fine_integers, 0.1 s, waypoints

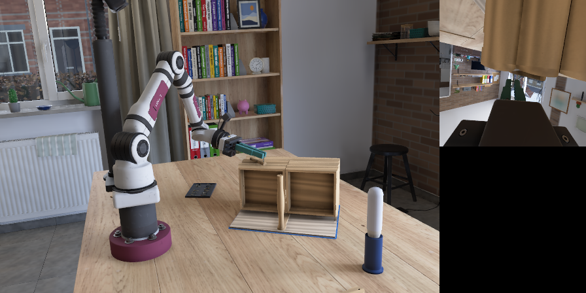R 402 87 200, 64 -73 -24, 74 67 -3, 6. Camera -18 -1036 523, 24 94 -23, 96 -26 -6
40223,8694,20038,7370,17010,-6180,608

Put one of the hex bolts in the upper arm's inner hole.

40318,8789,19894,7368,17074,-6067,33
